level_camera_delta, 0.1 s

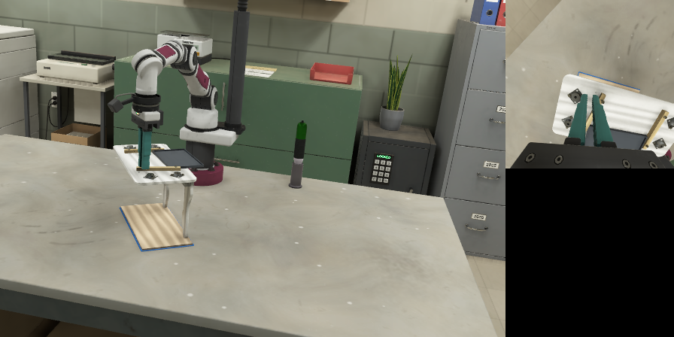R -231 450 1308, -1 100 0, -57 -1 82, 9. Camera 669, 3 32 95, 100 -9 0

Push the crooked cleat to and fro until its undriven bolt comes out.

R500495501500512500501
